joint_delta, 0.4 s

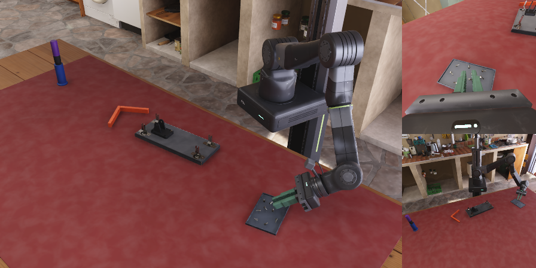R joints -74 71 72 -57 74 -37, 418 476 43, 71 -46 -53, -54 -84 0, 12. Torso joints 438. Base. Camera 1079 1170 971, -40 -70 -59, -87 50 0

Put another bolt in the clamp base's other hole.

R501504499500496504500 B500500500
